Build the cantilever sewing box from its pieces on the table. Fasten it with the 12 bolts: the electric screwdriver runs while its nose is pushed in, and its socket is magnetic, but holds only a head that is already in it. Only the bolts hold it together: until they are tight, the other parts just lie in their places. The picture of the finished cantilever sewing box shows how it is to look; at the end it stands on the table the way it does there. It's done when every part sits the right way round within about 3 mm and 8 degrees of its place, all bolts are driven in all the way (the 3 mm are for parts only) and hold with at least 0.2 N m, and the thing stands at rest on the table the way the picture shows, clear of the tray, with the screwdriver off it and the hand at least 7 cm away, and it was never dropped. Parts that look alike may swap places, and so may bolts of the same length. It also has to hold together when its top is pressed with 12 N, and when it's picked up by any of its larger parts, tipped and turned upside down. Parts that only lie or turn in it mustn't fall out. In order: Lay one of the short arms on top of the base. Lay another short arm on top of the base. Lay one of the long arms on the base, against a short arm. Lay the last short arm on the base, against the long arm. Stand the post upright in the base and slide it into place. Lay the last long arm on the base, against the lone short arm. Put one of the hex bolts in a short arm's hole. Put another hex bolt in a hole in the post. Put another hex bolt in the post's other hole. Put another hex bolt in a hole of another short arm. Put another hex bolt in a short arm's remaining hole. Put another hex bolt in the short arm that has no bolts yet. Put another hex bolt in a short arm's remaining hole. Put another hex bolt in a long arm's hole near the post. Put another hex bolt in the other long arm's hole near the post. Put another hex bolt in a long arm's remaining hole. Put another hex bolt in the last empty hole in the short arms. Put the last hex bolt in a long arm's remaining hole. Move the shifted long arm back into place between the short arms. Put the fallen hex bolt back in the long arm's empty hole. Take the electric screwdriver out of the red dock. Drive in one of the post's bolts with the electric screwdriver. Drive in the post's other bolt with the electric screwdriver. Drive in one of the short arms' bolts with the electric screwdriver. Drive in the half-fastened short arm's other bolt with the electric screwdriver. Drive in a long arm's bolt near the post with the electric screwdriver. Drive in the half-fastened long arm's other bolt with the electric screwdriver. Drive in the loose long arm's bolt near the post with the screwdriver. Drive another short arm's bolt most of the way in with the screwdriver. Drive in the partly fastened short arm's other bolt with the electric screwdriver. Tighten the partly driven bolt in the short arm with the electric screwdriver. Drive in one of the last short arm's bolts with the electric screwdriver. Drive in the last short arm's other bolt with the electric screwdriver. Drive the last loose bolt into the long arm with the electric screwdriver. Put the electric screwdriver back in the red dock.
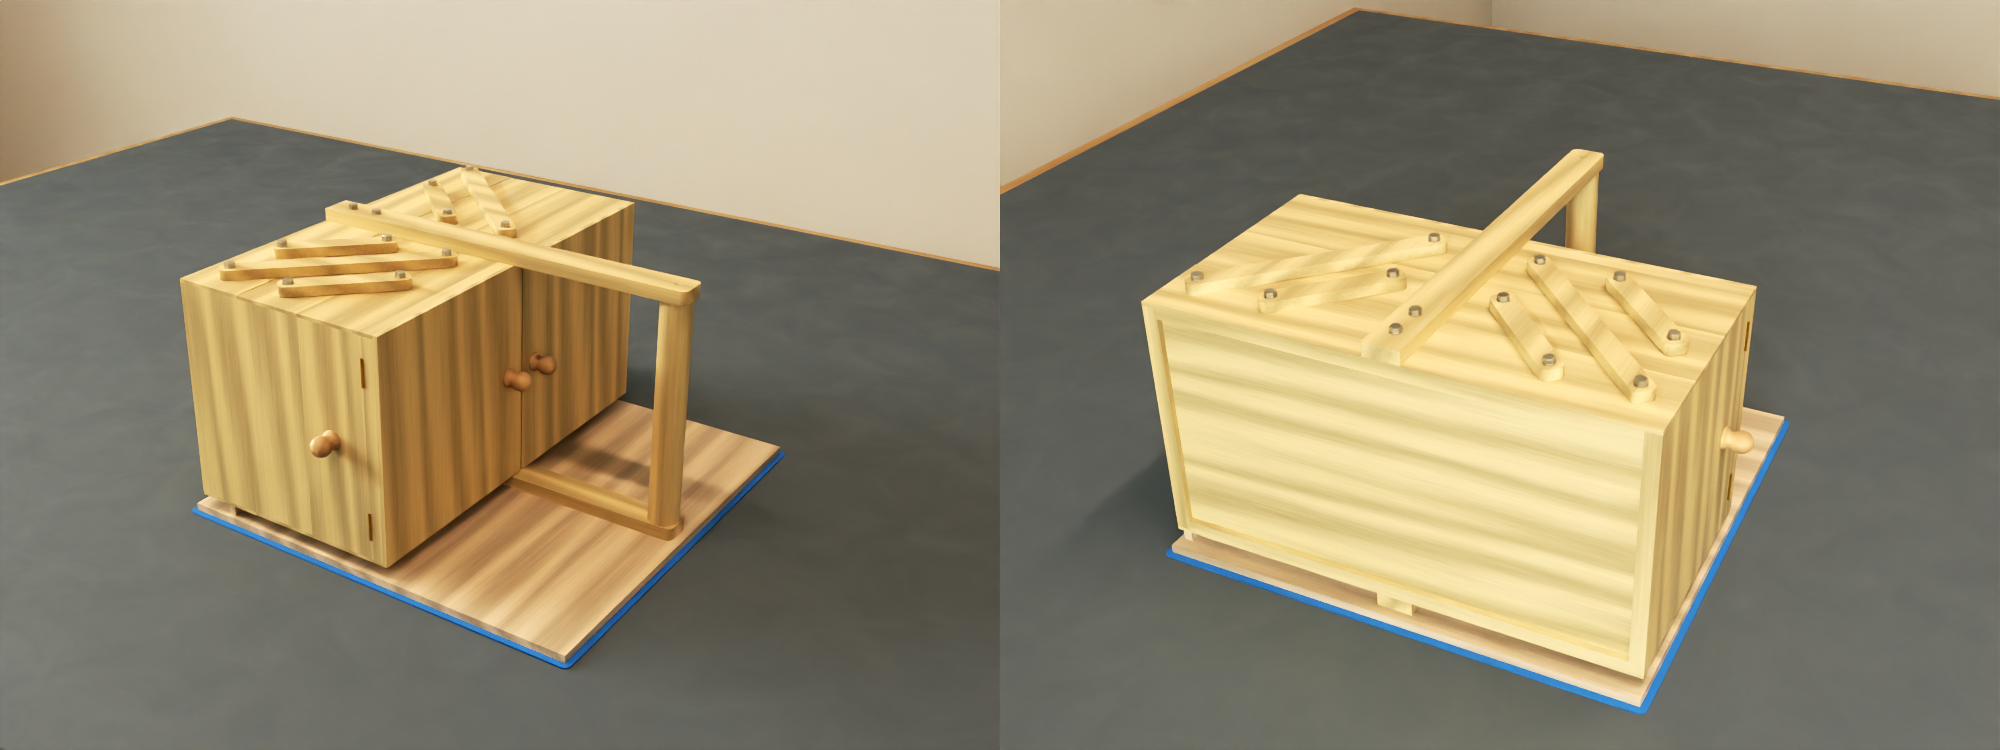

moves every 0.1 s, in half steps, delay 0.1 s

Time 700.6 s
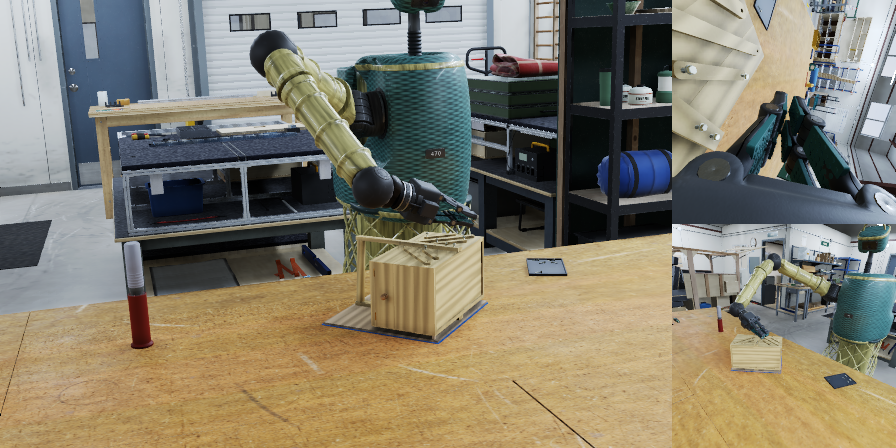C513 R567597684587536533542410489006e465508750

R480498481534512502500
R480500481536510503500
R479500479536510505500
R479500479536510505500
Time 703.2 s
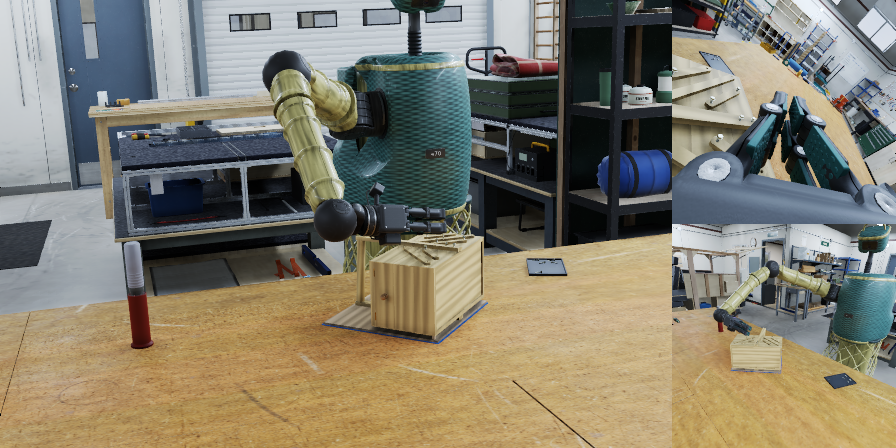C513 R550596668592513538540469414006e472520743

R482502485532504504500
R485504488528502504500
R491506491520502501500
R495510495514502502500
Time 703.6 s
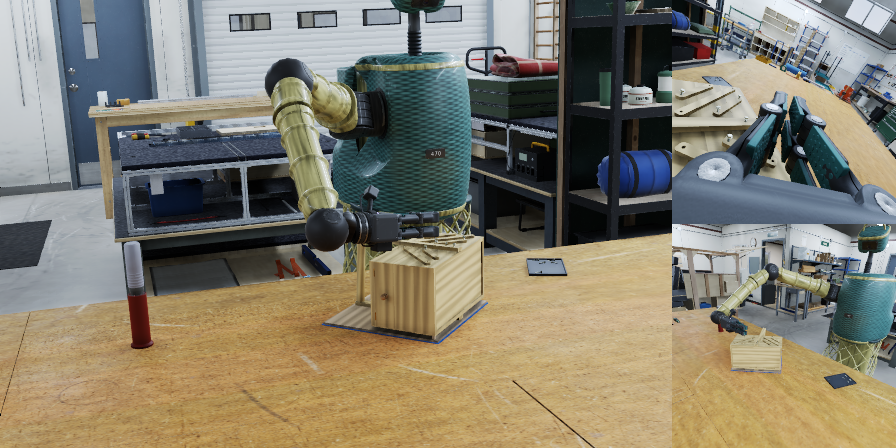C513 R546597664592508538539490408006e474525741

R496510497508502501500
R500508500
hold
hold
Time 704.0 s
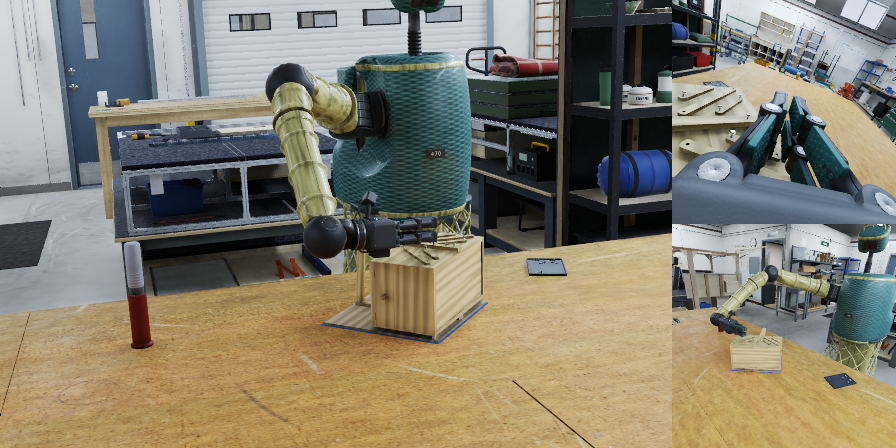C513 R545599664593506537538495408006e474527740

hold
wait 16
R502500500
R502504498
R503506494
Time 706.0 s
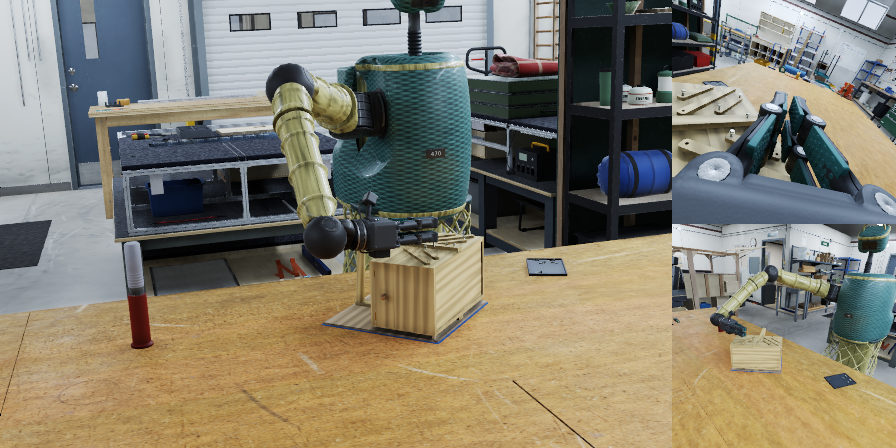C513 R545599664593506537538495407006e474528740

R505510491
R505512491
R505514495
R502512498
